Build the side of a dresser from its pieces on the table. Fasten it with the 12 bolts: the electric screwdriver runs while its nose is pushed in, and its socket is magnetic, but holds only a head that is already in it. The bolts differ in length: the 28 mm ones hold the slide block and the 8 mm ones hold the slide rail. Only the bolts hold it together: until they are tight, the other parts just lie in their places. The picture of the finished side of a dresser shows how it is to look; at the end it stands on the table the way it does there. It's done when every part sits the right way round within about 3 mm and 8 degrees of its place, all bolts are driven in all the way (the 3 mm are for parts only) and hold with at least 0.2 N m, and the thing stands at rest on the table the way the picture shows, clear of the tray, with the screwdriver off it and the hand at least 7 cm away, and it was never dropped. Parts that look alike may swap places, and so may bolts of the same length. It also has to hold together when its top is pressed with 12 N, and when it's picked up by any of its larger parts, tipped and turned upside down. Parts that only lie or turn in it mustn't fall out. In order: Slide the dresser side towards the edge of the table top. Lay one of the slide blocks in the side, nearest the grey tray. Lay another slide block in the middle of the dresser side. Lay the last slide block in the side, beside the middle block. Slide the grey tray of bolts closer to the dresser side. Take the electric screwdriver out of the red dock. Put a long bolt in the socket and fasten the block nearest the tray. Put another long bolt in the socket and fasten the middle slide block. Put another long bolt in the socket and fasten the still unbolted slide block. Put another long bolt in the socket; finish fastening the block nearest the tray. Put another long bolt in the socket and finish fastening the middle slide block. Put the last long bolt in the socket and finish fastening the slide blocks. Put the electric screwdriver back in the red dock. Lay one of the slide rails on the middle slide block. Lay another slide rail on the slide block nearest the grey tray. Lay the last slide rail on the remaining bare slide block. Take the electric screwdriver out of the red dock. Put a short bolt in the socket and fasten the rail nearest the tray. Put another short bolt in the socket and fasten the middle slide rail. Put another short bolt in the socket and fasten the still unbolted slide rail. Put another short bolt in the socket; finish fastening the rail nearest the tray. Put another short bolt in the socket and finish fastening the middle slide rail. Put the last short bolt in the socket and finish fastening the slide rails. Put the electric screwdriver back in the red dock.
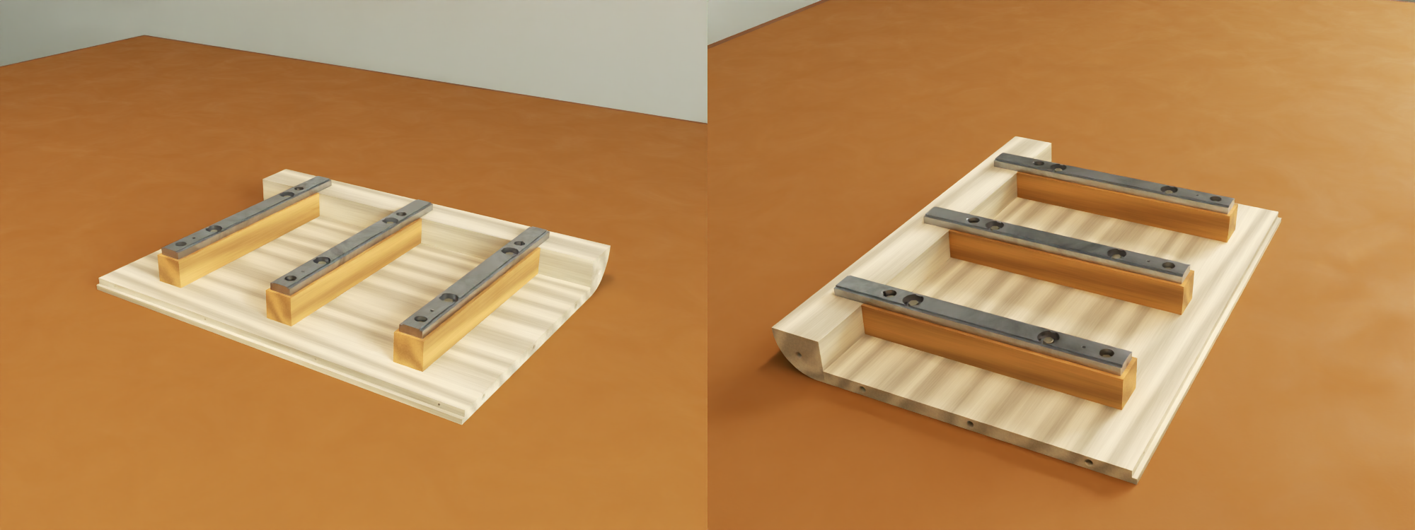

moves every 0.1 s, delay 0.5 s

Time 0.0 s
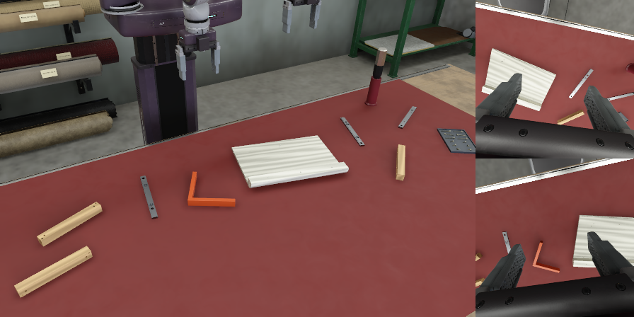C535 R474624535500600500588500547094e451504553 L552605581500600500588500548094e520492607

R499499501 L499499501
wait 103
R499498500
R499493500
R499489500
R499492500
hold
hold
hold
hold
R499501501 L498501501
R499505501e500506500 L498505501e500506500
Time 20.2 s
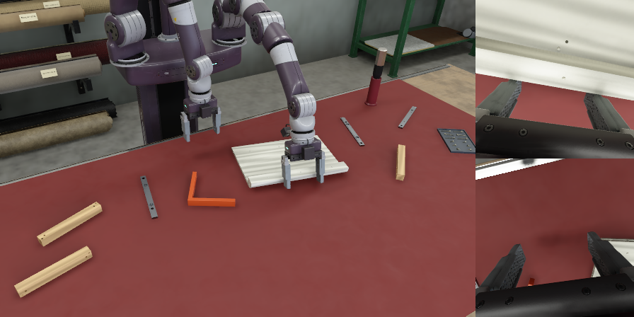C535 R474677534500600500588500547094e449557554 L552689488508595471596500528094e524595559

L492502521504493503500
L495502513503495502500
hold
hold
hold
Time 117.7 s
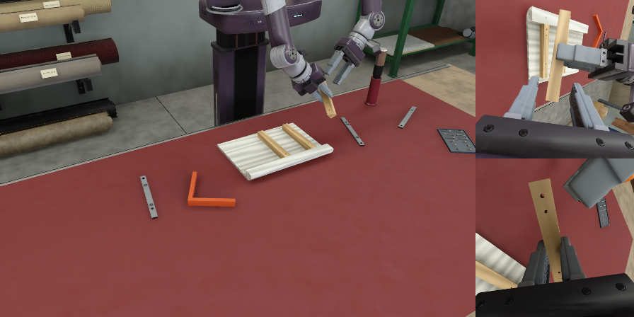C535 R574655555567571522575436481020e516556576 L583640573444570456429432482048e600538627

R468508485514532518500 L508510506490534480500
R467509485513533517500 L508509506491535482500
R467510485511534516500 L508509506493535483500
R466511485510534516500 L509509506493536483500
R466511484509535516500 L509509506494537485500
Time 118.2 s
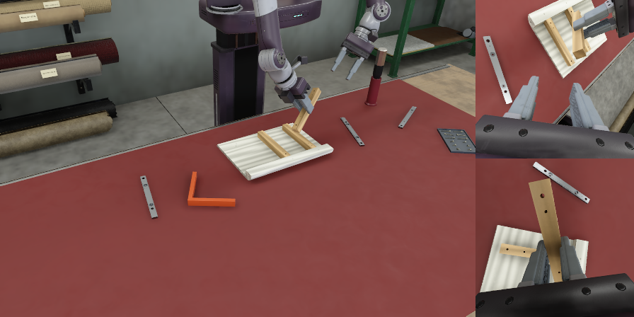C535 R557662547552584516563475426020e513553569 L590644578453582468415467541048e599537628

R467511484507536515500 L508509507496537486500
R468510485505536514500 L509509507496537487500
R468510486504536514500 L509509507497538488500
R468510486503537514500 L508509507498539489500
R468510486501537513500 L509509507499539491500e496510494
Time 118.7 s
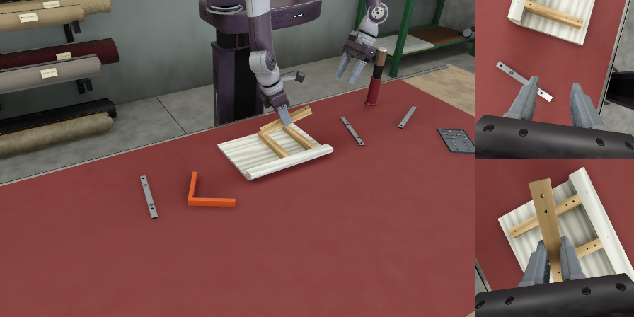C535 R539668538534594511509508401020e509552562 L595649581465592481456501590048e597539626

R471510486499534512500 L510509507501539492500
R475508488499530510500 L510508507502538493500
R481505491498523507500 L509507507502536494500
R487503494498515505500 L508506507503533496500
R494501497499508503500 L506504506503525497500
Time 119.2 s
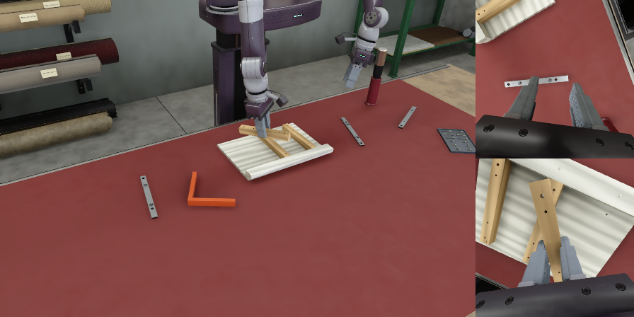C535 R521674530514599504441512420020e506554556 L600654584478598496529510595048e596542623

L504502503502516498500
L501501502501507499500
L500500501500502500500
hold
hold
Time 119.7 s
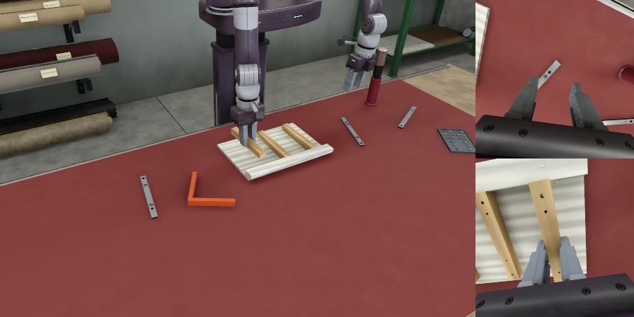C535 R510678524501600499412501452020e504557553 L605659587491599511583502556048e595546619

hold
hold
hold
L500499502
hold
hold
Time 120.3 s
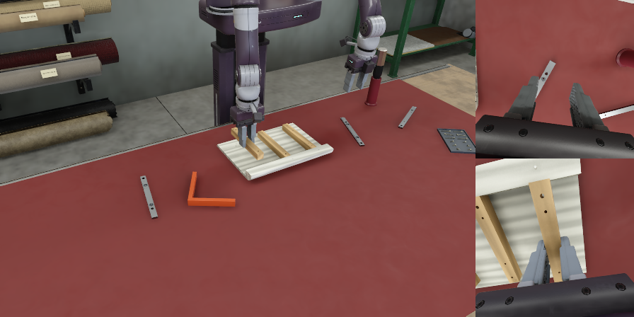C535 R510678524501600499412500453020e504557553 L606659587493599513588500547048e595547619

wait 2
R500503501
R500510501500499501500
R500515501
R501516501
R501514501
R501510500
R501506500
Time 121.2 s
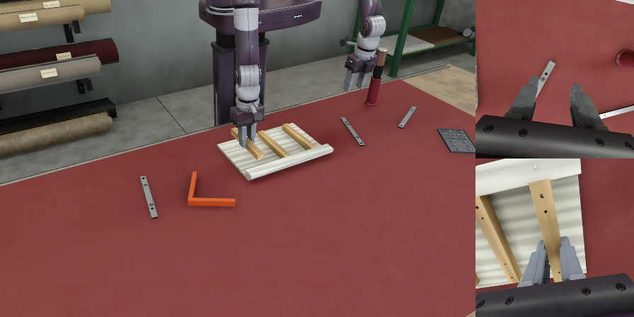C535 R510679525500600500412500453020e505559553 L606659587493599513588500547048e595547619

hold
hold
hold
hold
R500499500
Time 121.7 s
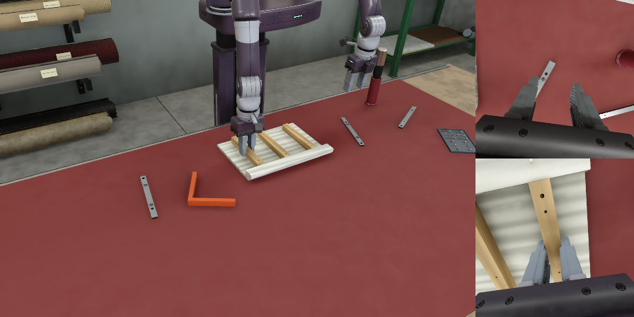C535 R511687524500600500412500452020e505566552 L606659587493599513588500547048e595547619

R500500500
R500502500
R500502500
R500501500
hold
R500501501
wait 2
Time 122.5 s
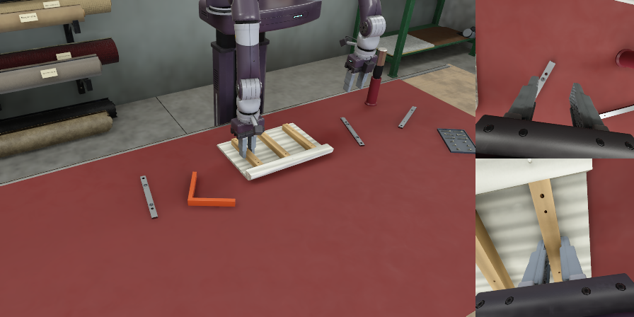C535 R511688524500600500412500452020e505567552 L606659587493599513588500547048e595547619

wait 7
R500500500
R500499500500500501520
hold
R500500501500500500500
hold
R500494502
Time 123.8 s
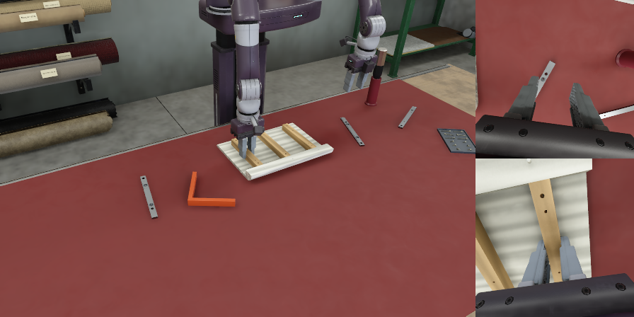C535 R510688524500600499412500452020e505567552 L606659587493599513588500547048e595547619

R501484501
R504476497502500501516
R509471489505500503500
R512471483507500504500
R512475483508499504500
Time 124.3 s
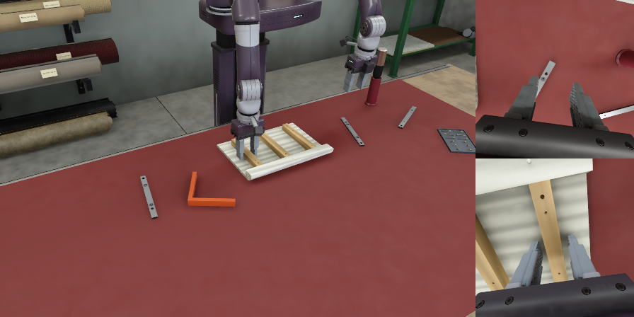C535 R510689524499600499412499452040e505566552 L606659587493599513588500547048e595547619

R510482485507499503500
R507487488505500503500
R503492493503500502500
R501496498
hold
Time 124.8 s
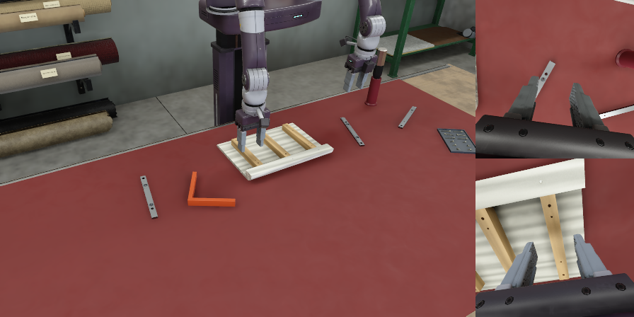C535 R514675518496600507413499452056e509560552 L606659587493599513588500547048e595547619

hold
hold
hold
hold
hold
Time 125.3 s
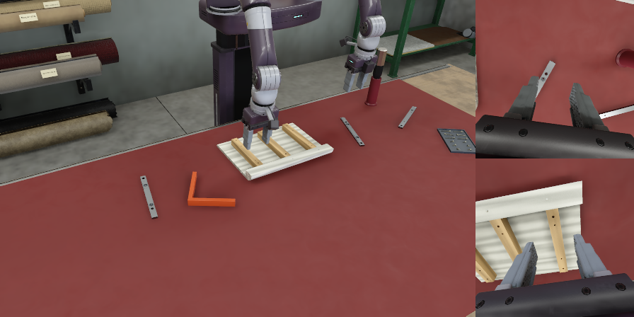C535 R517671514492599514413500451056e510562551 L606659587493599513588500547048e595547619

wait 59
R500497502501495499500 L500496501
R500494505502485498500 L499489500
R500489509502474497500 L499481500
R501485512502466495500 L499475501
R501483512503461494500 L499471502
R501483513504459494500 L500469502
R502484513504459495500 L500471501
R501484514503459495500 L501475501
